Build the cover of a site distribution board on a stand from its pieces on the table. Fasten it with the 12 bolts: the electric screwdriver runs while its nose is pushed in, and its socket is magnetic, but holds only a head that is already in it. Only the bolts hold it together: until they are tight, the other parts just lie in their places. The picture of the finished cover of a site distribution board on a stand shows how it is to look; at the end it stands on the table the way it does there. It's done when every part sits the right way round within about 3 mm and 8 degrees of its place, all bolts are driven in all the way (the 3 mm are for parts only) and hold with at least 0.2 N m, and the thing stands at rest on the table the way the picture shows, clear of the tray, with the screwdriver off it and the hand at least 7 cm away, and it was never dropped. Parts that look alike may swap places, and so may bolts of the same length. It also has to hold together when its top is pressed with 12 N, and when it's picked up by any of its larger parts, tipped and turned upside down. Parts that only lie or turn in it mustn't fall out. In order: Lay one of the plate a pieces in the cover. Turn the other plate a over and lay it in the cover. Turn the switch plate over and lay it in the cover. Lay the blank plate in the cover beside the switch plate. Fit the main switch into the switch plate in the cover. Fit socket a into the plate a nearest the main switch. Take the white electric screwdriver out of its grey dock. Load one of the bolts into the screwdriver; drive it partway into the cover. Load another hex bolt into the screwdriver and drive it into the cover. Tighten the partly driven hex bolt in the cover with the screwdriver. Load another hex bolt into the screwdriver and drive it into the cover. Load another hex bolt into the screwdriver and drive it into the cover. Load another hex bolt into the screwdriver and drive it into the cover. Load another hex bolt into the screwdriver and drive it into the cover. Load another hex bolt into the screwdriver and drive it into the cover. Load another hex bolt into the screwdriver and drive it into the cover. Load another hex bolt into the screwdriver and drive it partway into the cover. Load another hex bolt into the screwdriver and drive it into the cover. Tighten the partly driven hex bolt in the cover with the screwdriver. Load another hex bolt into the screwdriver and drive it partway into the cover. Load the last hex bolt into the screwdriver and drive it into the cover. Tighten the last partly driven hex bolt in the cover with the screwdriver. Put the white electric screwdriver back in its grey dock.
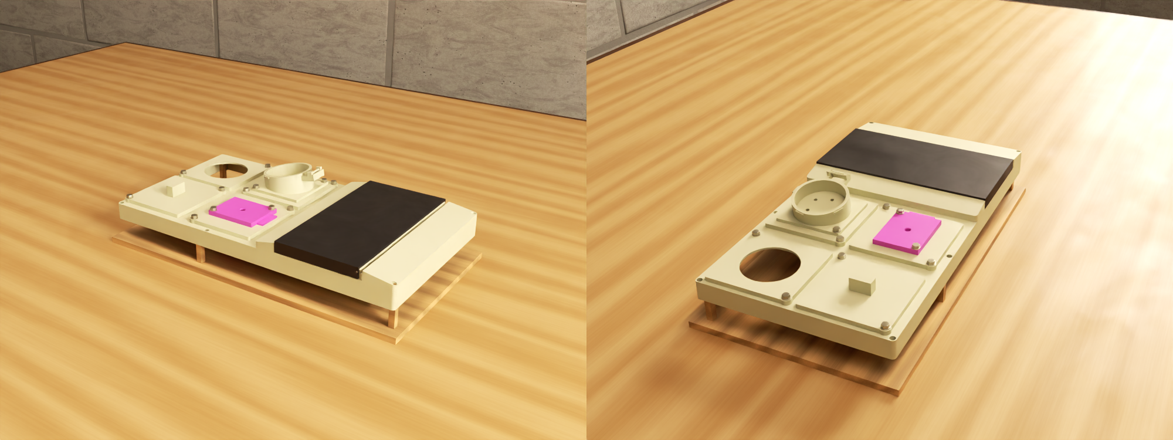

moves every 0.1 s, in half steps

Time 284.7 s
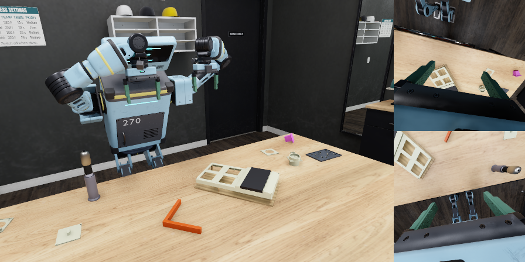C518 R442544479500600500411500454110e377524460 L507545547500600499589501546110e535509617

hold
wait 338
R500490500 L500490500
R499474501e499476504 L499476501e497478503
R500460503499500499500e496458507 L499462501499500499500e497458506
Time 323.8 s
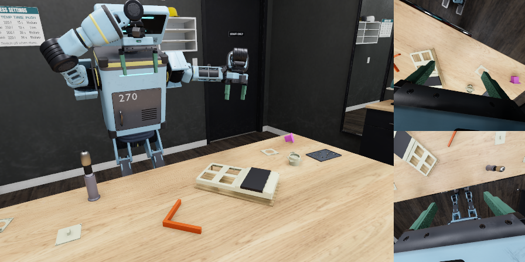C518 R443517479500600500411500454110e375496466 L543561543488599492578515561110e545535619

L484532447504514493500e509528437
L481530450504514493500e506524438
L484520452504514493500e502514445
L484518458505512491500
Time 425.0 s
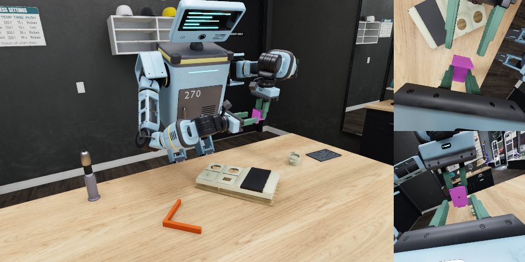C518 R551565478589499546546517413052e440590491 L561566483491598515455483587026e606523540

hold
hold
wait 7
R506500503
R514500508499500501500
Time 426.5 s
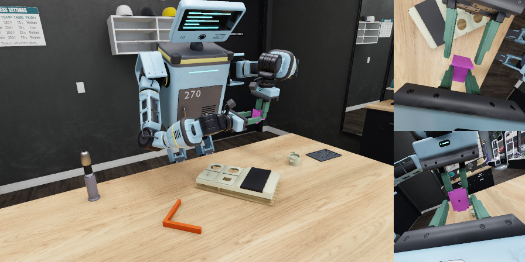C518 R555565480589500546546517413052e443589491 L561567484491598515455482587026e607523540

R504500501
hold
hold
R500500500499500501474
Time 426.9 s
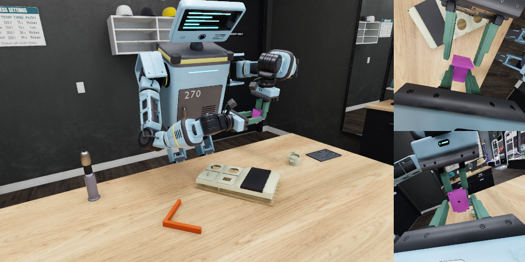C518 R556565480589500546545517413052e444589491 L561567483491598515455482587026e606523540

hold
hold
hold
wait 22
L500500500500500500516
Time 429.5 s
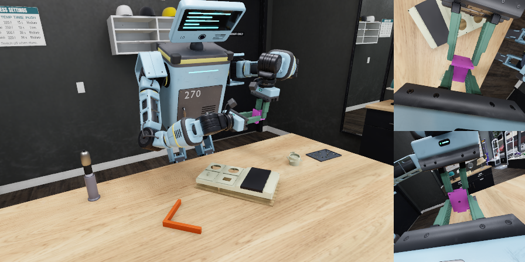C518 R556565480589501546546517413039e444589491 L561567483491598515455483587026e606523540

hold
hold
hold
R497500500 L500496500
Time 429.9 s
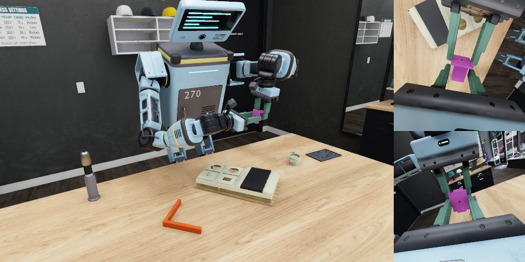C518 R556565480589501546545517412039e443589491 L561567483491598515455483587042e606523540

R480502492 L504480496
R464504483497496500500 L508464491500498500500e496464499
R458510480489488498500 L523468496500490497500e507456510
R464518483479478497500 L539488509498478496500
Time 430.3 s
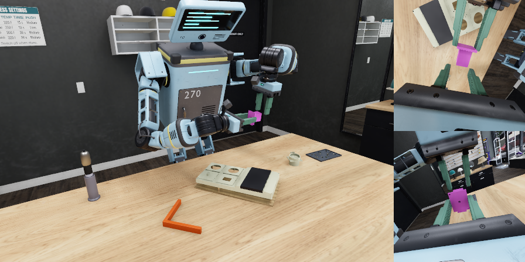C518 R550566477587502549549513414039e440588489 L563561482492599515452483586042e607516541

R473522488476474497500 L552524521498470496500
R483516492473474497500 L558550526496464496500
R484520496473474497500 L558572529496462496500
R484520496473472497500 L558576529497462494522
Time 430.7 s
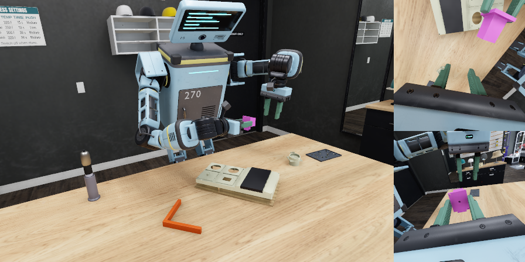C518 R545570475576511564565496424039e443584484 L575570488491599510431487571042e616521550

R484520496473472497500 L559572530497462494500
R484520496473474497500 L562570533497462494500
R486520495473474497500 L563568535497462494500e532522557
R486522495473474497500 L562568536497462494500
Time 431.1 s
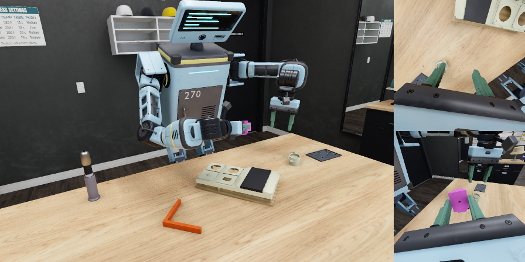C518 R541575474562524574578480441039e447578479 L588586495493600506413491549064e623527562

R487522493473474497500 L558564535496464493500
R486522492473474497500 L555570535497464494500
R484518491473474497500 L556568531497462494500
R484520491473472500500 L558568529497462494500
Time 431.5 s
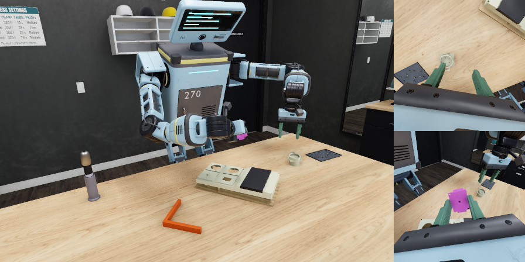C518 R538579473548538579587467463039e451572475 L601601502496600502403496523064e628533573

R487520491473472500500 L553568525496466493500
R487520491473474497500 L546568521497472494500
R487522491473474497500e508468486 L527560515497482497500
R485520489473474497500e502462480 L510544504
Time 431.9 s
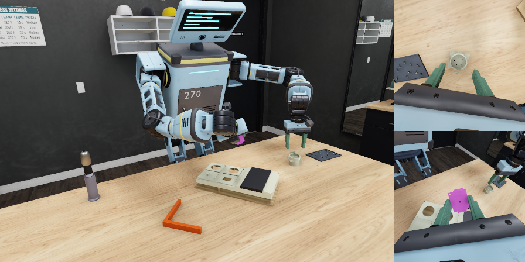C518 R535584471533553578591461488039e455565472 L610615506499600499400499502064e629538578

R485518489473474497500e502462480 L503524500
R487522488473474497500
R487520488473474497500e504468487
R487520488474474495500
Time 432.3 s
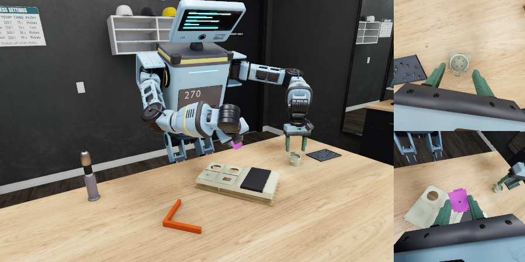C518 R532588469519568571590459515039e456558469 L611618506500600499400500502064e629540578

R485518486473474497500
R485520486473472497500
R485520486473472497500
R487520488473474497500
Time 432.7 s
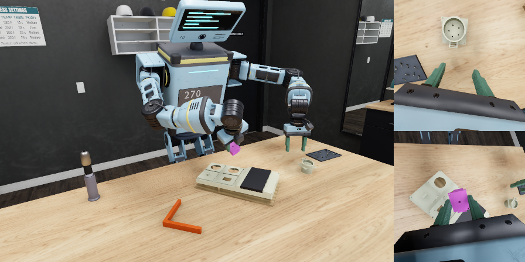C518 R529593466508580559583462541039e456555468 L611618506500600499400500502064e629539578

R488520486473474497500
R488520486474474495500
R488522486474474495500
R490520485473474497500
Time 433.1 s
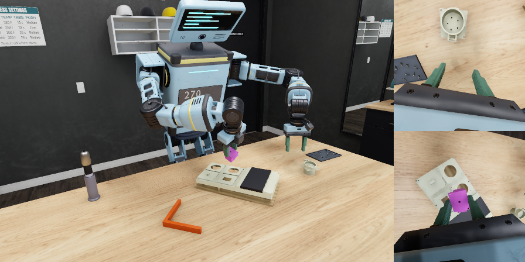C518 R527597463501590543572470563039e454554467 L611618506500600499400500502064e629539578

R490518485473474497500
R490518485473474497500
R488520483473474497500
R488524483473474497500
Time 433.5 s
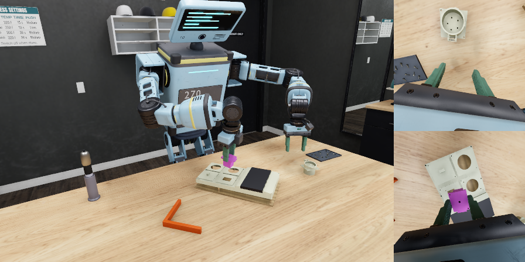C518 R524602459496597523557483580039e452553466 L611618506500600499400500502064e629539578

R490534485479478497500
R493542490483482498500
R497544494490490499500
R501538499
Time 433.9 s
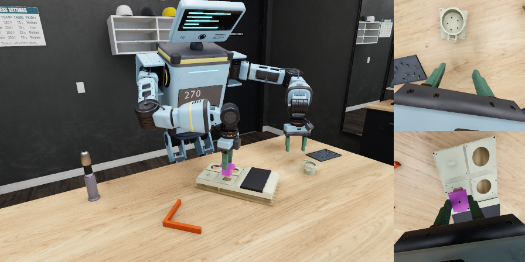C518 R523610457496599509546494589039e449555466 L611618506500600499400500502064e629539578

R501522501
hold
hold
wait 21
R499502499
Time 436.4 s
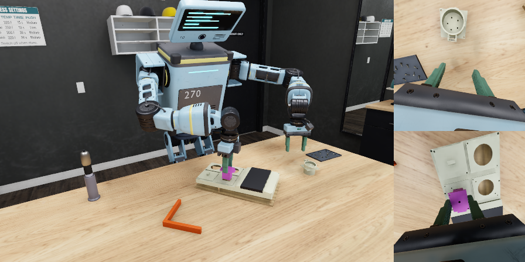C518 R523613457496599509546493589039e449556467 L611618506500600499400500502064e629539578

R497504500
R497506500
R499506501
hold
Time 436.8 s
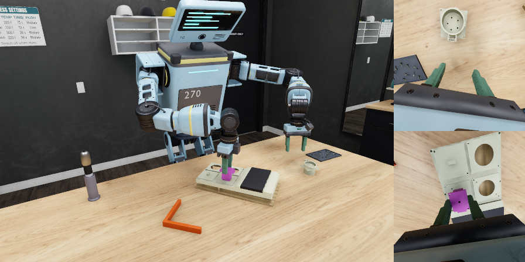C518 R522614457496599509546493589039e449557467 L611618506500600499400500502064e629539578

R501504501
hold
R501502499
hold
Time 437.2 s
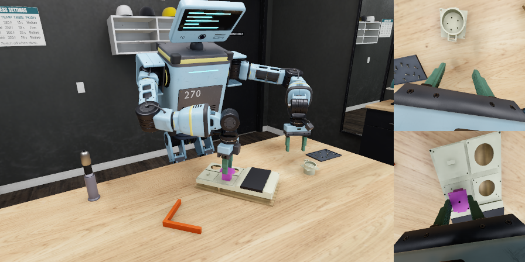C518 R523614457496599510546493589039e449557467 L611618506500600499400500502064e629539578

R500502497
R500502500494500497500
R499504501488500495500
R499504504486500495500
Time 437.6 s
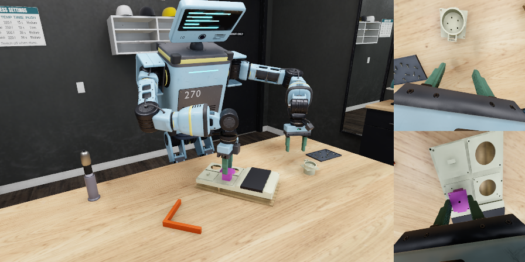C518 R523615457498600505545496589039e448557467 L611618506500600499400500502064e629539578

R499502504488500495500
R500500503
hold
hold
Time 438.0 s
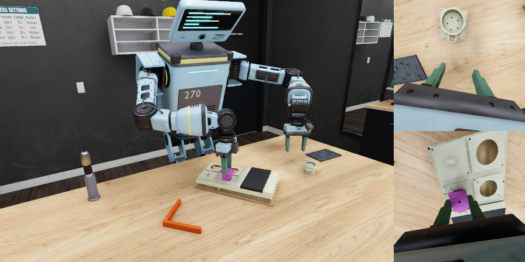C518 R522615458500600500545500589039e446558467 L611618506500600499400500502064e629539578

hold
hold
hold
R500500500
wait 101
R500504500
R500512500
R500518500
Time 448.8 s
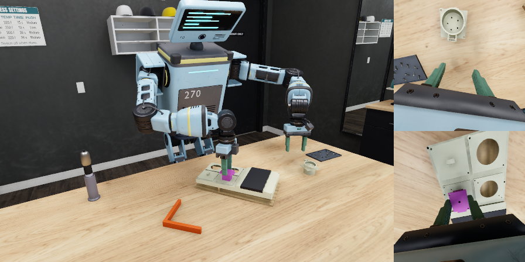C518 R522617458500600500545500589039e446558467 L611618506500600499400500502064e629539578

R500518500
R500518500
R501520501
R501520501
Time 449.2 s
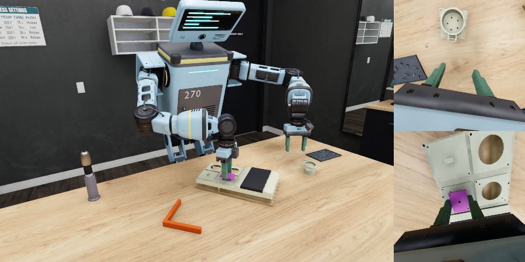C518 R523621458500600500545500589039e446560468 L611618506500600499400500502064e629539578

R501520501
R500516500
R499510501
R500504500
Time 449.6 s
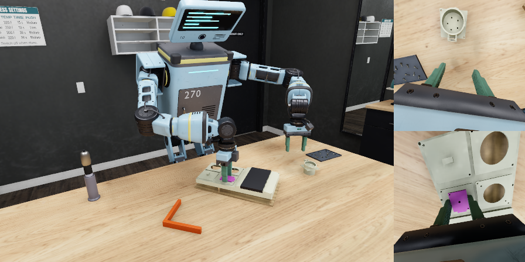C518 R523624458500600500545500589039e447561469 L611618506500600499400500502064e629539578

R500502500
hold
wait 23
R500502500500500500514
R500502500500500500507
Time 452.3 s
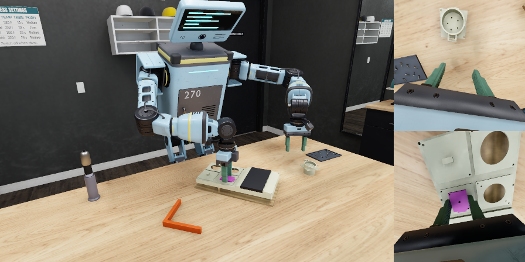C518 R523624458500600500545500589046e447561469 L611618506500600499400500502064e629539578

hold
hold
R500496500 L500496497
R499482499 L501484496500498500500
R500462497 L505474486500496500500
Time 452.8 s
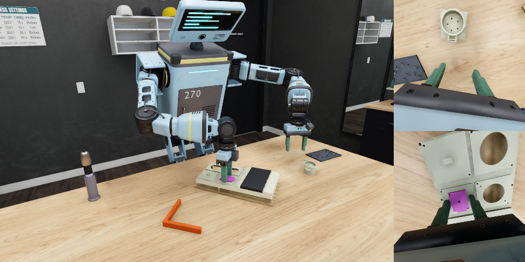C518 R522622458500600500545500589046e446561469 L611616506500600499400500502064e629539578

R501446499 L514478461500492500500
R500438500 L520488437500488500500
R499438499 L527496424503486500500
R499440499 L531500422501486499500
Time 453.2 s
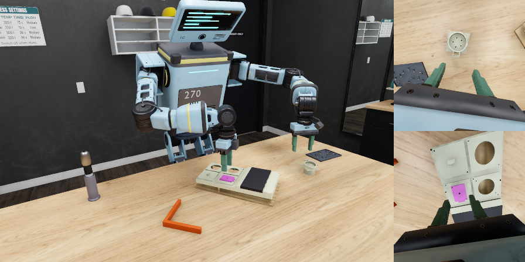C518 R522610458500600500545500589046e446555466 L615613494499600500400499494064e625539568

R499456501 L526512431499486499500
R500468503 L518522448499490499500
L510528474500494500500
R500494500 L504526493
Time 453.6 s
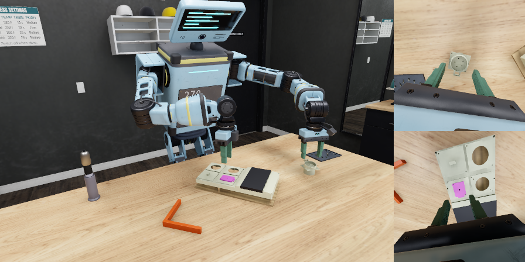C518 R522603458500600500546500589046e446552465 L619617483499600500401499486064e619542558

L501516501
hold
hold
R500502500
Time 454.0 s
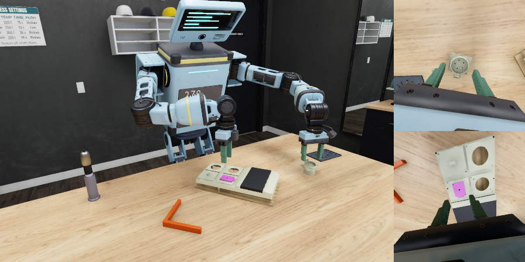C518 R522602458500600500545500589046e446552465 L619619483500600500401500486064e618543558

hold
hold
hold
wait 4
L500504500e501494499
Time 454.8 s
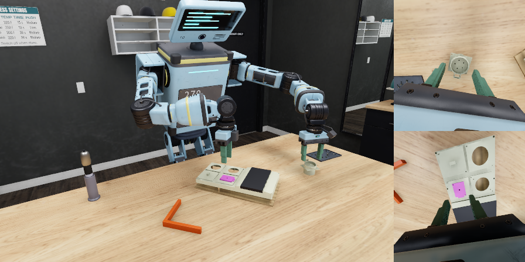C518 R522603458500600500545500589046e446552465 L619619483500600500401500486064e618543558

L499514501
L499522501
L499526501
L500526500
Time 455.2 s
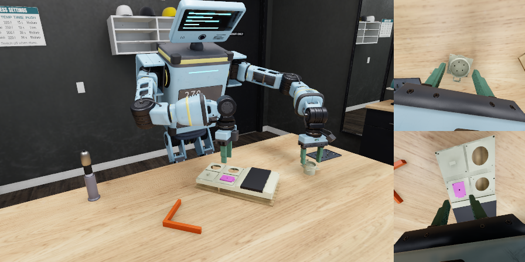C518 R522603458500600500545500589046e446553465 L619624483500600500401500486064e618544557

L499526501
L500520503501500499500
L500512503
L500506500
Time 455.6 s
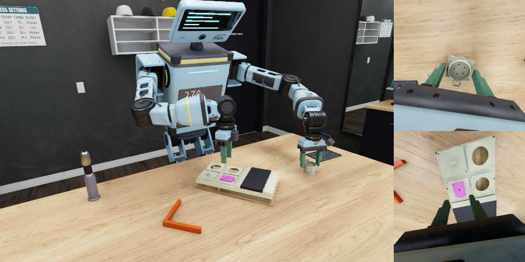C518 R522603458500600500545500589046e446553465 L619627484500600500401500486064e617546556

hold
hold
L500500500500500500473
hold
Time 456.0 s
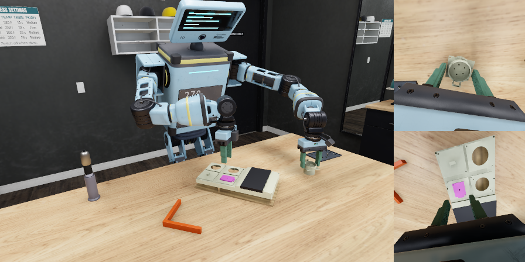C518 R522603458500600500545500589046e446553465 L619627484500600500401500486054e617546556

hold
hold
hold
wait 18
R489494498 L499484501
